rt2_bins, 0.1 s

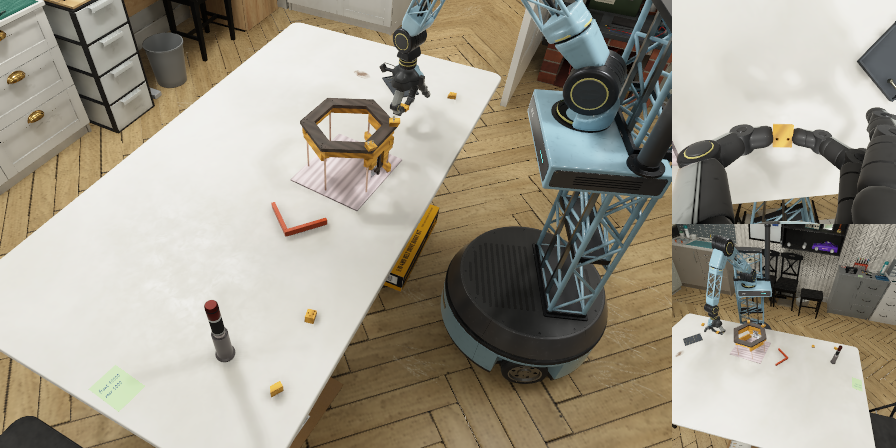R 544 -297 53, -3 -4 -100, -46 -88 5, 20, tips 0 -25 157, 30 111 168, 0 19 160, -30 113 167. Base. Camera 581 1306 1154, 9 -67 -73, -99 -13 0

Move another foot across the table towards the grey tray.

0 128 128 121 127 127 125 246 128 128 128 128 128 128 128 128 128 128 128 128 128 128 128
